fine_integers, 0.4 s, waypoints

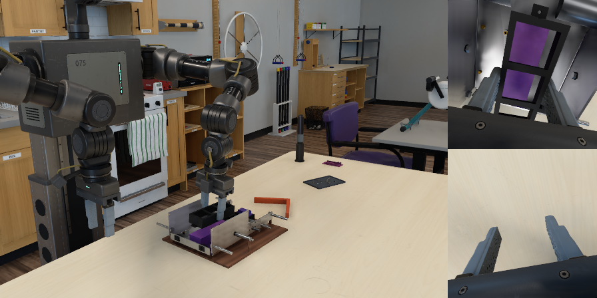R 429 -259 172, -1 0 -100, -100 7 0, 58. L 478 99 94, -10 -2 -99, 99 -7 -10, 52. Base. Camera 1217 -822 602, -58 77 -26, 80 60 -2
42893,-25871,17223,21328,-22978,-9,5821,47808,9945,9362,-22551,-21056,1319,5158,0,0,0

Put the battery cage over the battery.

42879,-25833,17273,21394,-22889,151,5820,47688,10106,7162,-22589,-21082,1288,4159,1,1,-1
